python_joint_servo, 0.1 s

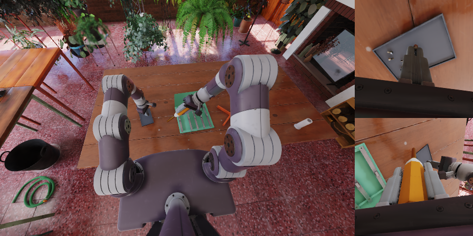R joints 5 4 43 103 57 50 -50, 381 -72 1011, 1 64 -77, 1 77 64, 35. L joints -1 62 7 83 4 28 63, 520 171 809, 0 -3 -100, -91 42 -1, 2. Torso joints 736. Base. Camera 10 -8 1594, 49 -6 -87, -12 -99 0
right.servo_j([0.085, 0.065, 0.751, 1.799, 0.993, 0.870, -0.873])
right.gripper.move(0.035)
left.servo_j([-0.023, 1.081, 0.125, 1.451, 0.067, 0.482, 1.100])
left.gripper.move(0.002)
torso.move(0.736)
base.move(0.000, 0.000, 0.000)

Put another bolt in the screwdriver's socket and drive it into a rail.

right.servo_j([0.086, 0.063, 0.750, 1.800, 0.993, 0.872, -0.873])
right.gripper.move(0.025)
left.servo_j([0.006, 0.973, 0.207, 1.586, 0.434, 0.416, 0.835])
left.gripper.move(0.000)
